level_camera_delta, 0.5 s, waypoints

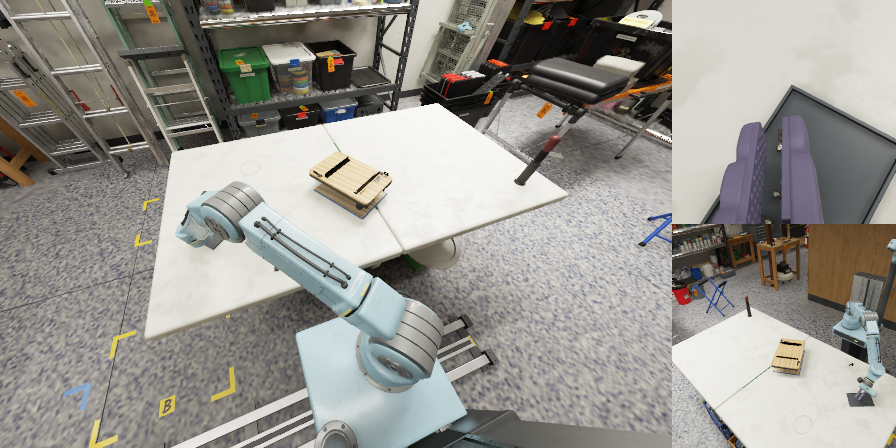R -461 652 558, -19 57 80, 97 0 23, 11. Base. Camera 708, 0 78 62, 100 0 0

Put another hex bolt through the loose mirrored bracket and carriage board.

R493540496500506500501
